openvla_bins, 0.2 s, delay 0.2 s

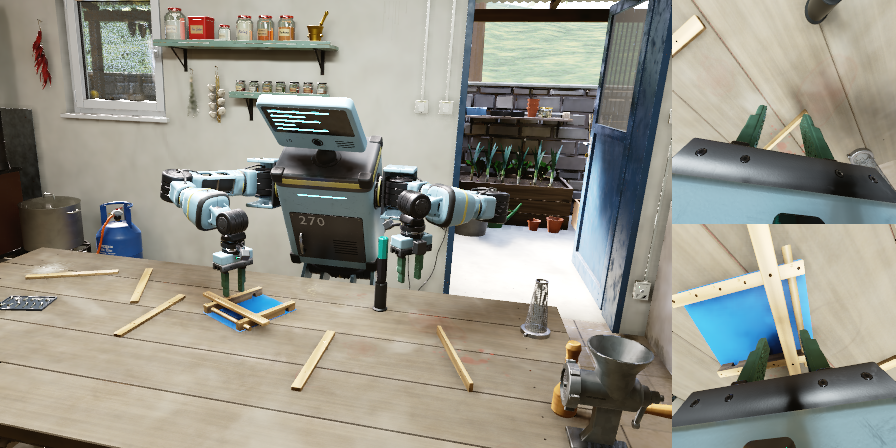R -304 195 1553, -3 97 25, -68 17 -72, 44. L 206 147 1466, -2 96 26, 85 -12 51, 48. Base. Camera 691, 3 -96 -26

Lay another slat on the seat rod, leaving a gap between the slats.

128 127 128 128 128 128 101 128 128 128 128 128 128 111 128 128 128
